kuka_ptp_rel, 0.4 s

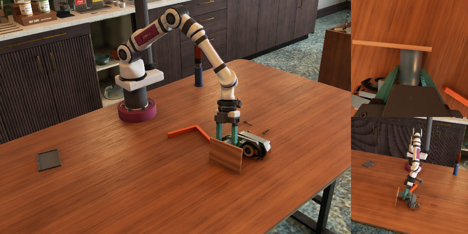R joints -15 51 88 -42 40 108, 500 56 36, 23 -24 -94, -96 -21 -18, 47. Camera 1208 -676 737, -70 52 -49, 61 79 -5

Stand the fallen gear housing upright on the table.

PTP_REL {A1 -0.15, A2 -1.39, A3 3.12, A4 -0.91, A5 -1.67, A6 2.25}
GRIP(37.5)
